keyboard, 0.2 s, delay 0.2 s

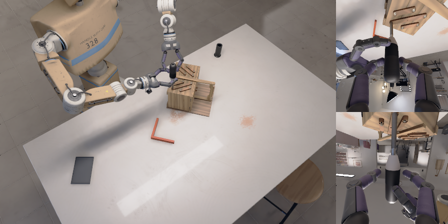R 26 1090 938, 87 19 46, -47 -1 88, 50, tips 0 -34 146, 0 33 146. L 29 1057 947, 10 79 -61, 98 1 18, 28, tips 0 22 145, 0 -23 146. Base. Camera 2135, 0 84 55, 100 0 0

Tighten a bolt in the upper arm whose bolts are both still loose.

R> d19 r6 s4 L> d19 r6 s5 x15
